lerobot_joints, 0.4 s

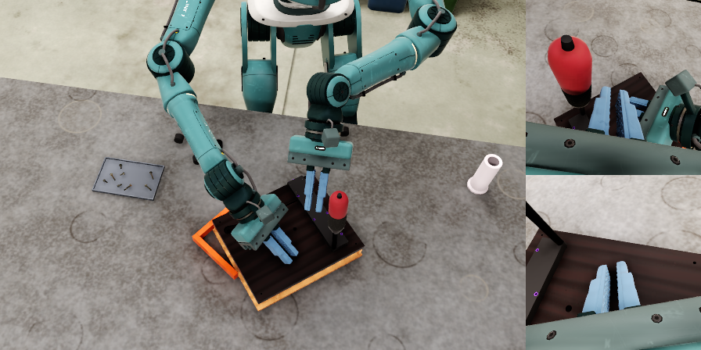R joints 73 27 -75 50 -77 44 -40, 710 -139 826, 50 57 -66, 75 -66 0, 11. L joints 90 -5 -80 54 -132 64 45, 681 -95 975, 72 -18 -67, -30 -95 -7, 10. Torso joints 297. Base. Camera 1154 -239 1830, -54 6 -84, 10 100 0
{"right_j1.pos": 72.7, "right_j2.pos": 27.0, "right_j3.pos": -75.1, "right_j4.pos": 50.5, "right_j5.pos": -77.3, "right_j6.pos": 43.5, "right_j7.pos": -40.0, "right_grip.pos": 10, "left_j1.pos": 89.7, "left_j2.pos": -4.9, "left_j3.pos": -79.7, "left_j4.pos": 54.0, "left_j5.pos": -131.9, "left_j6.pos": 64.1, "left_j7.pos": 44.8, "left_grip.pos": 9, "t1.pos": 296.9, "forward.pos": 0.0, "left.pos": 0.0, "turn_left.pos": 0.0}

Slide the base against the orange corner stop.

{"right_j1.pos": 72.6, "right_j2.pos": 26.6, "right_j3.pos": -75.2, "right_j4.pos": 49.9, "right_j5.pos": -77.3, "right_j6.pos": 43.8, "right_j7.pos": -40.2, "right_grip.pos": 10, "left_j1.pos": 89.7, "left_j2.pos": -5.0, "left_j3.pos": -79.7, "left_j4.pos": 53.6, "left_j5.pos": -131.8, "left_j6.pos": 64.0, "left_j7.pos": 44.5, "left_grip.pos": 9, "t1.pos": 296.6, "forward.pos": 0.0, "left.pos": -0.2, "turn_left.pos": 0.0}
